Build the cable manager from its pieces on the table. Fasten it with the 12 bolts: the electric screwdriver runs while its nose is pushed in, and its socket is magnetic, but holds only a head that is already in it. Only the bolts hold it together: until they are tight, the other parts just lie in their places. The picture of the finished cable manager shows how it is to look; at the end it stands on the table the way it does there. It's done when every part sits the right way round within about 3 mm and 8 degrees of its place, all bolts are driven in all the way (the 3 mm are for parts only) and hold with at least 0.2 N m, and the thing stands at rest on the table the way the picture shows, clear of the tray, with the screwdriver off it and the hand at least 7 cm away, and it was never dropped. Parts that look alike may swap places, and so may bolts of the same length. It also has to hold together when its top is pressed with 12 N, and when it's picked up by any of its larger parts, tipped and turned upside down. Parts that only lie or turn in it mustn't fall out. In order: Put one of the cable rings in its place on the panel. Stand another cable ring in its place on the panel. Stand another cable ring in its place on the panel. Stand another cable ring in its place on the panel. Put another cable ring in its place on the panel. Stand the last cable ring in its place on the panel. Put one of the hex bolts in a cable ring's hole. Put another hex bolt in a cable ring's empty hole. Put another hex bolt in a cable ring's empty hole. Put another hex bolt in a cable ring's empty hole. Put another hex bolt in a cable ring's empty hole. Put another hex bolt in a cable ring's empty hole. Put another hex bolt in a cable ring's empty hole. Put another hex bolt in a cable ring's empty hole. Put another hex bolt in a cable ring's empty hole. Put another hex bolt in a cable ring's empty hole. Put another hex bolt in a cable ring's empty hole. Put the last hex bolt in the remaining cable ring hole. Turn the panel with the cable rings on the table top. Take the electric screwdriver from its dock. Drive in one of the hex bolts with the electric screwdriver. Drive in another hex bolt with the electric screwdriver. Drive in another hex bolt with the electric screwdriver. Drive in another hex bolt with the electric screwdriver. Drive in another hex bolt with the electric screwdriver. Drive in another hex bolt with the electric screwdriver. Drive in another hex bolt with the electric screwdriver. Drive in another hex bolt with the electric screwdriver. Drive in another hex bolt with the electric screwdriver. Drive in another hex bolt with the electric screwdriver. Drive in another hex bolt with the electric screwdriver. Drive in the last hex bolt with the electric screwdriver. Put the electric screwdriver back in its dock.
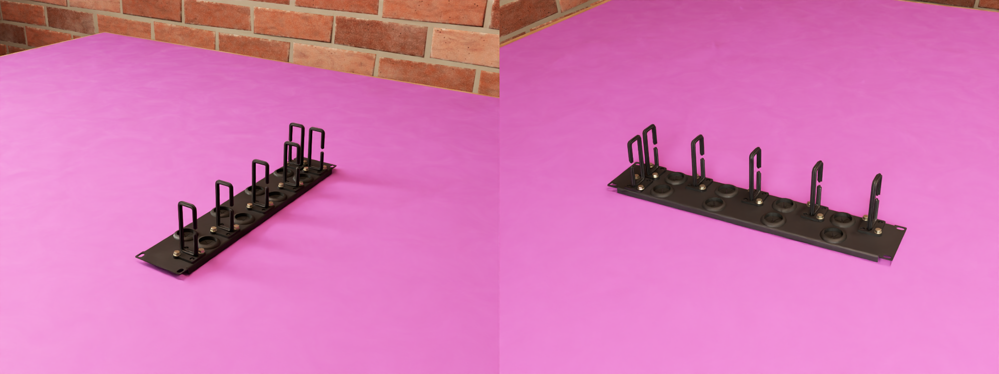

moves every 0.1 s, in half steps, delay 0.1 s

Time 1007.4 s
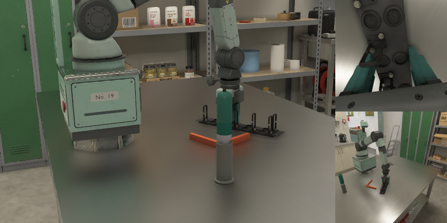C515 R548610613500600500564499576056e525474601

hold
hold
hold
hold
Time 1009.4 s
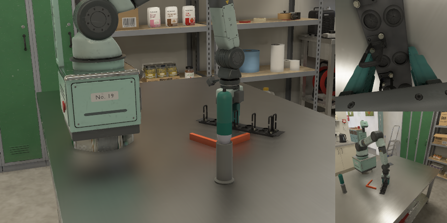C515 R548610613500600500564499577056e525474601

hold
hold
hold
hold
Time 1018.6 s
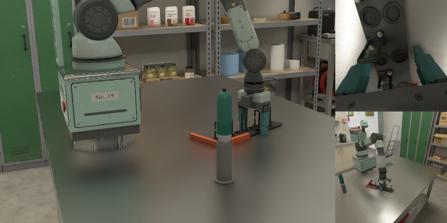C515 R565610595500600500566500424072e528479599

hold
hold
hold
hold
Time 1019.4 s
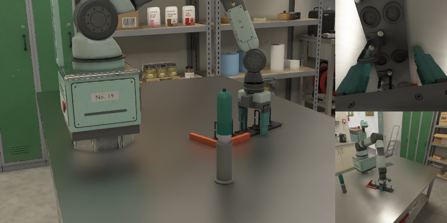C515 R565610595500600500566500424072e528479599

hold
hold
hold
hold
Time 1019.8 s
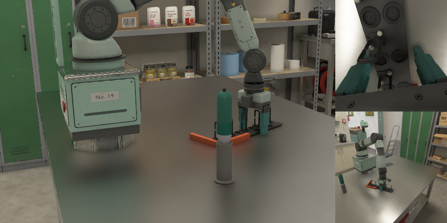C515 R565610595500600500566500424072e528479599

hold
hold
hold
hold
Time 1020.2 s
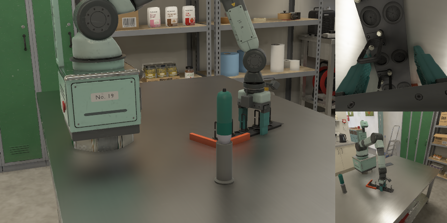C515 R565610595500600500566500424072e528479599

hold
hold
hold
hold
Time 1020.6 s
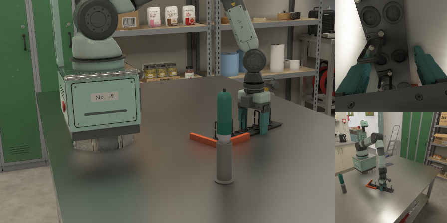C515 R565610595500600500566500424072e528479599

hold
hold
hold
hold
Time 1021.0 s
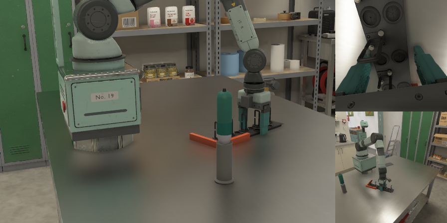C515 R565610595500600500566500424072e528479599

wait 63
R500498500
R500492502
R500482502
R500468500
R500452498
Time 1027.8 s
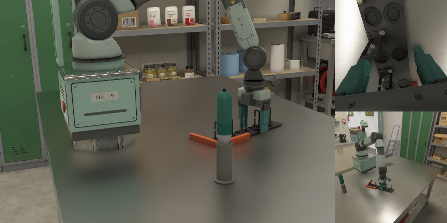C515 R565608596500600500566500424072e527477600

R499440496500498500500
R496432488500494500500
R490428477500490500500
R486432460500484500490e470442462
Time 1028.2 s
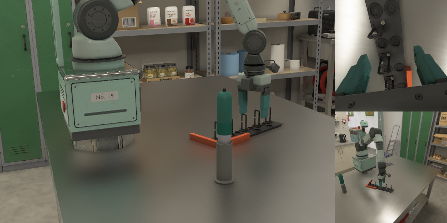C515 R564592593501600500569499427072e520465598

R479438440500476500500
R474446425500468502500
R471454417500464502500
R469458414500464500500
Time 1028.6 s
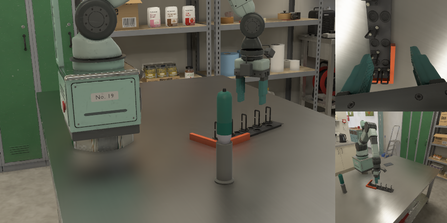C515 R560581580501600500581500441062e515456589

R465456416500464500500
R465456418498462502500
R465456416498462502500
R467458418500464500500
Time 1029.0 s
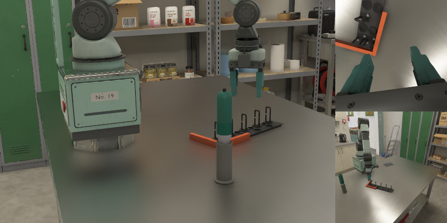C515 R552571560500600500595500469062e506445572

R467456414500464500500
R468456412500462500500
R470454411500462502500
R471454415500462502500
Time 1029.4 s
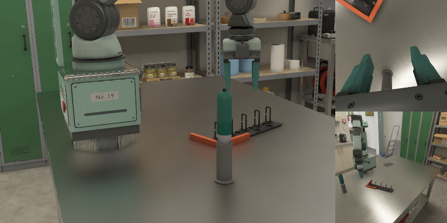C515 R545562544501600500600499493062e498441563

R469452414500462500500
R465452414500462500500e449482459
R465452418500464500500
R465454416498464500500
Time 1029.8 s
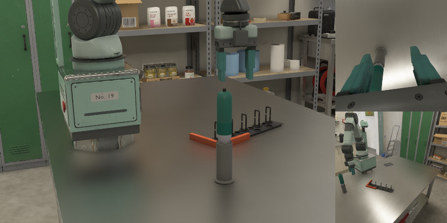C515 R538551523501600501597499524062e486436553

R467458414498464500500
R470468420500466502500
R474482433500472502500
R480498450500478500500
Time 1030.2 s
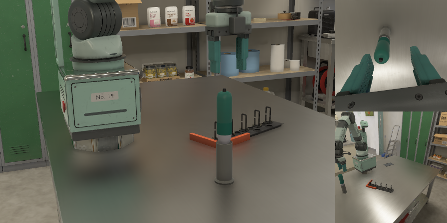C515 R531544506500600501588500547062e480436547

R489512469500486500500
R493520483500492500500
R497522492
R500516498
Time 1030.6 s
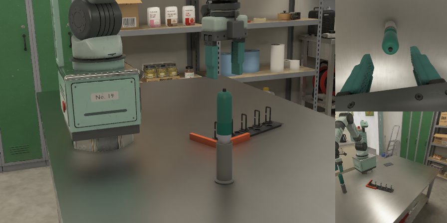C515 R529547502501600501584499554062e481437543

hold
hold
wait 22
R500502500
R502510500
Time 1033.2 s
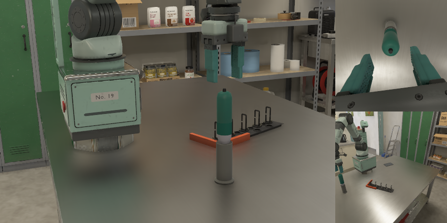C515 R529548502500600501584499553062e481438543

R502522500
R500540500
R498554502
R496566503
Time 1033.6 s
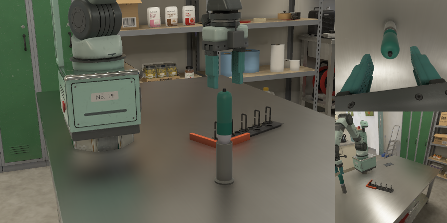C515 R529554502500600501584499554062e485441540

R498572500
R498564498
R500552498
R500536500
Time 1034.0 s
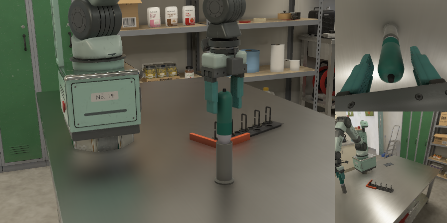C515 R529567502500600501585499553062e489446535

R502524502
hold
R500502500
R500500500500500500460
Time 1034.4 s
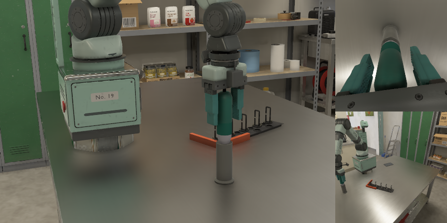C515 R529573502500600501585499553062e492449533

R500500500500500500460
R500500500500500500460
R500500500500500500460
R500500500500500500460
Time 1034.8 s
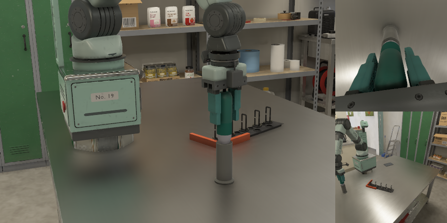C515 R529573502500600501585500553036e492449533

R502500502500498500490
R502500500500498500490
R502500500500500500490
hold
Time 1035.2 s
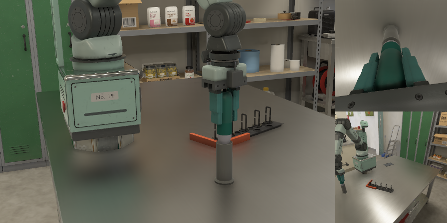C515 R529573502500600500584500554036e492449534

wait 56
R500496500
R500490500
R502476500500500500500
R502458500
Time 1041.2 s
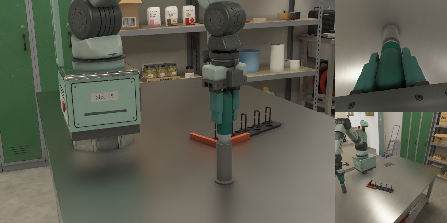C515 R529572502500600500584500554036e491448534

R502432498e468470519
R502414500
R504402501
R505404509
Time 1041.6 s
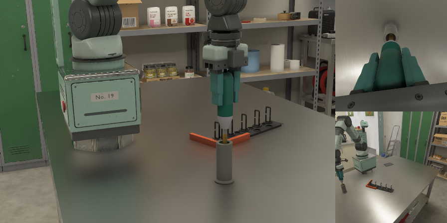C515 R530559502500600500584500554036e486442538

R509418521500498500500
R516440536
R526464555500498500500
R538484575500498500500
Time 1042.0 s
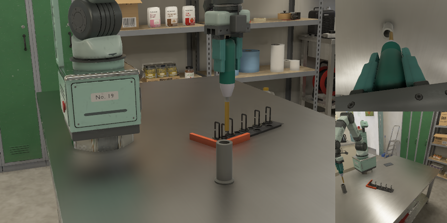C515 R532541508500600500584500554036e480435549

R546496590500496502500
R550504592
R555506595500496500500
R553508595
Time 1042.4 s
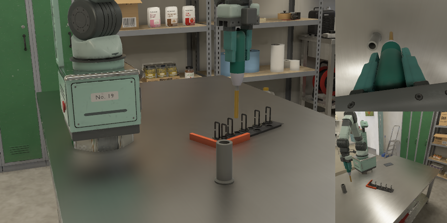C515 R542541526499600500583501556036e484434556

R551508597500498500500
R551506593498496500500
R551504593
R549506598500496500500
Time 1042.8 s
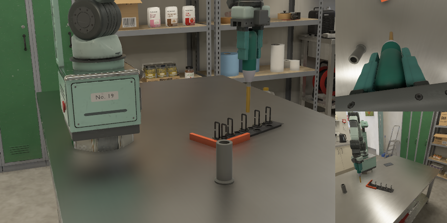C515 R552543544498600499581502558036e489436561

R547508598e536518525
R549508600500496500500
R549508596
R546508600500498500500
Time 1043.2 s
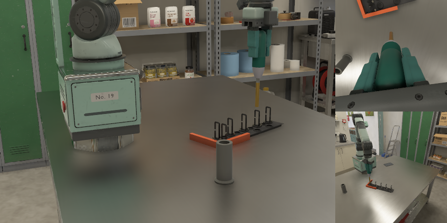C515 R564545568498600499580502561036e499440569

R545510598500496500500
R551510595500496500500
R553510595
R551508593500498500500
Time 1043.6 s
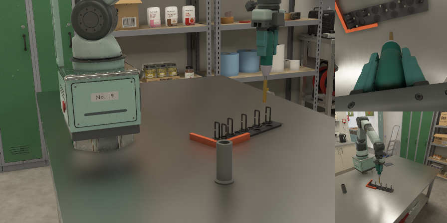C515 R574547589497600498578503562036e508447579

R547510594500496500500
R543514586500496500500
R537524573
R528538548500498500500
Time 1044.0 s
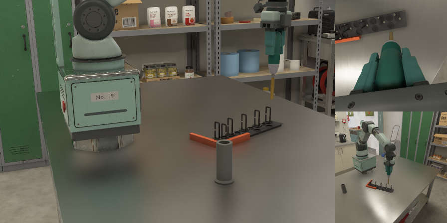C515 R584551609497600498577504564036e517457588

R515550530
R504558512
R498556498e518524497
R497546494
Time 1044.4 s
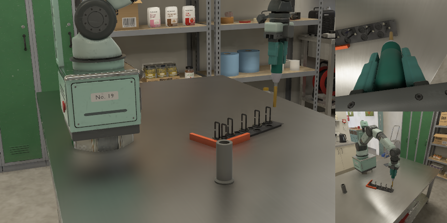C515 R587562614497600498576504564036e522465591

R497530496
R498520500
hold
R500500500
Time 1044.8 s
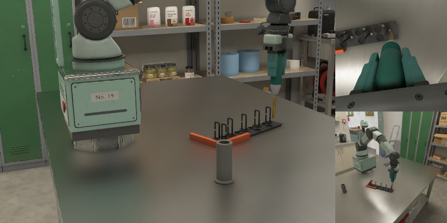C515 R586569614497600498576504564036e523467591

hold
hold
R500498500
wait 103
R498498500
R494498501
R492500503
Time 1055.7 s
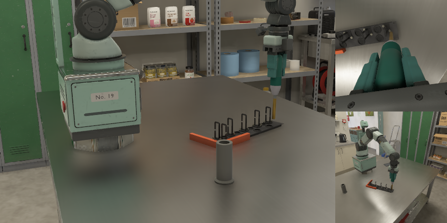C515 R586569614497600498576504564036e523466591

R492500503
R496502501
R498502500
R498502500
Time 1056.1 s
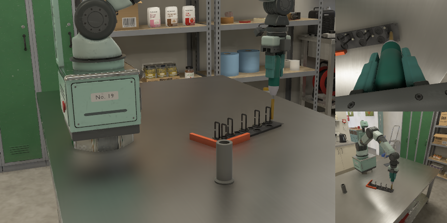C515 R585570614497600498576504564036e523466591

R500502502
R500502502
R500502502
R500502500
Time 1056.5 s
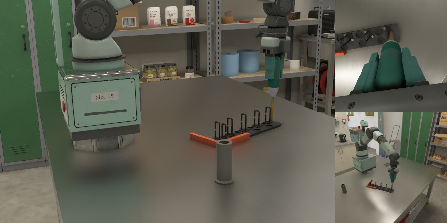C515 R584570614497600498576504564036e523466592

R500506500
R500508500
R500510500
R500510500
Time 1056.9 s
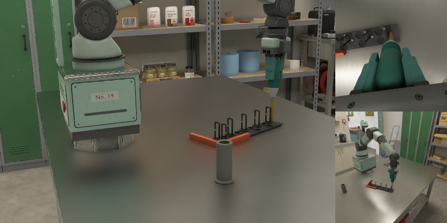C515 R585571614497600498576504564036e523467592

R500512500
R500510500
hold
R500510500
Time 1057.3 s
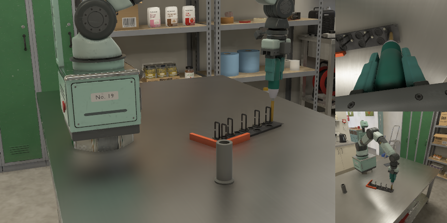C515 R585572614496600498576504564036e523467592

hold
R500510500
R500510500
R500510500
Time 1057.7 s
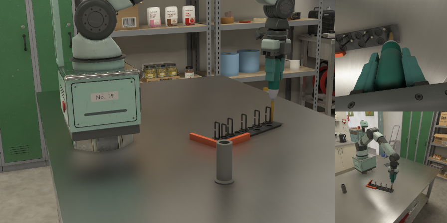C515 R585572614496600498576504564036e524468592

hold
hold
R500510500
hold
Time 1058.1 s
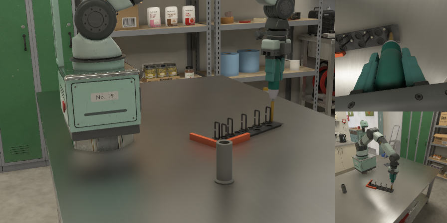C515 R585572614496600498576504564036e524468592

hold
hold
hold
hold
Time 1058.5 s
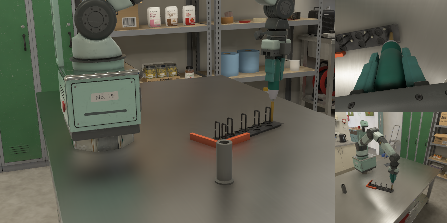C515 R585572614496600498576504564036e524468592

R500510500
R498512500
R498514500
hold
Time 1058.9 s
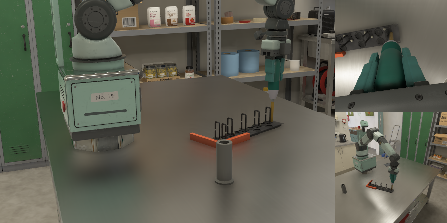C515 R585572614496600498576504564036e524468592

hold
R498514500
hold
R498514500
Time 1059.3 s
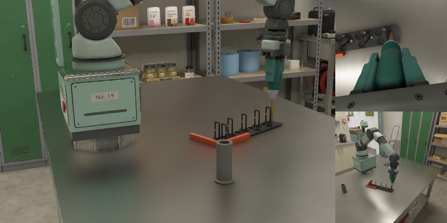C515 R584573614496600498576504564036e524468592

R498516500
hold
hold
hold
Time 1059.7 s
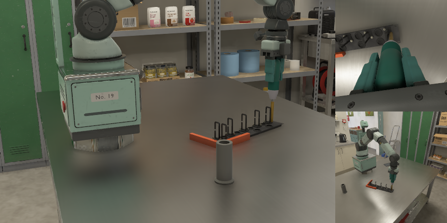C515 R584573614496600498576504564036e524468592

R498516500
hold
R498516500
hold
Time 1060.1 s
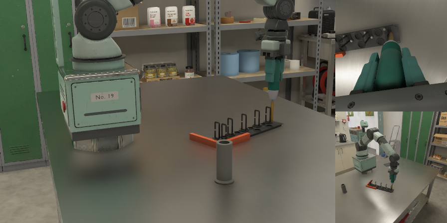C515 R584573614496600498576504564036e524468592

hold
hold
hold
hold
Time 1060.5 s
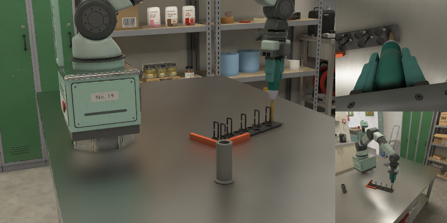C515 R584573614496600498576504564036e524468592

R498518500
hold
hold
hold
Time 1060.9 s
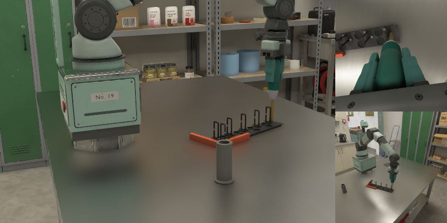C515 R584573614496600498576504564036e524468592

hold
hold
hold
hold
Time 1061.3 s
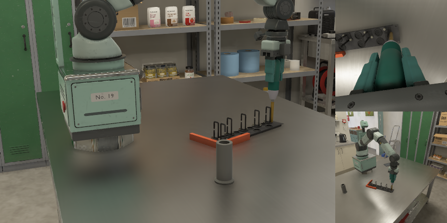C515 R584573614496600498576504564036e524468592

hold
hold
hold
hold
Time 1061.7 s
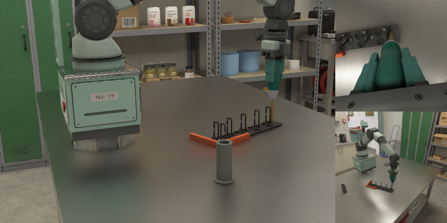C515 R584573614496600498576504564036e524468592

hold
hold
hold
hold
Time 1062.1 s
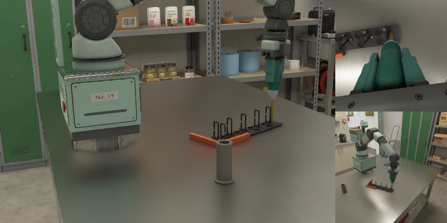C515 R584573614496600498576504564036e524468592

hold
hold
hold
hold
